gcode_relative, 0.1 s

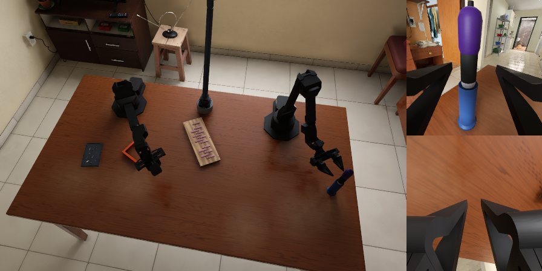R 508 -159 106, -1 18 -98, -66 74 14, 18. L 406 704 160, 82 57 1, 57 -82 0, 60. Camera 1114 200 1395, -54 -10 -83, -18 98 -1

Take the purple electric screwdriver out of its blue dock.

T1 G91 G1 X6.5 Y-22.6 Z2.3 A-0.5 B0.5 C-5.8 S18.3
T2 G91 G1 X0.0 Y0.0 Z0.0 A0.0 B0.0 C0.0 S59.5
